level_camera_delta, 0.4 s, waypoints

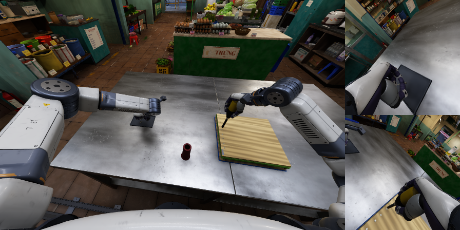R 281 407 385, -8 100 0, -25 -1 97, 27, tips 15 24 124, 23 65 125, 5 66 125, -10 43 56, -22 42 51. L -177 566 473, -5 100 4, 81 7 -59, 0, tips 18 -40 106, 19 -53 108, 7 -44 65, -10 -42 57, -21 -41 52. Base. Head 0 48. Camera 597, 0 74 67, 100 0 0

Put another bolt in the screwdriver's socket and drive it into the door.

R471486504501505509485t502529490i498488496m500486494r500500500l501499501 L503455498500513498501t500497498i501503499m500500500r499500500l500500500 B500500500
